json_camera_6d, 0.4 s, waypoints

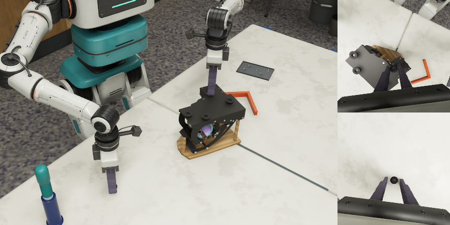R -176 219 1242, -2 78 63, 18 62 -76, 44. L 146 -83 1374, -1 78 63, 12 -63 77, 28. Base. Camera 971, 2 -78 -63
{"right": {"position": [-0.176, 0.219, 1.242], "rotation": [0.984, -0.094, 0.149, 0.175, 0.624, -0.761], "gripper": 0.044}, "left": {"position": [0.146, -0.083, 1.374], "rotation": [-0.992, -0.088, 0.088, 0.124, -0.625, 0.771], "gripper": 0.028}, "base": [0.000, 0.000, 0.000]}

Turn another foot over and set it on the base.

{"right": {"position": [-0.176, 0.222, 1.244], "rotation": [0.984, -0.096, 0.149, 0.176, 0.624, -0.762], "gripper": 0.044}, "left": {"position": [0.146, -0.077, 1.378], "rotation": [-0.992, -0.087, 0.088, 0.123, -0.624, 0.772], "gripper": 0.025}, "base": [0.000, 0.000, 0.000]}
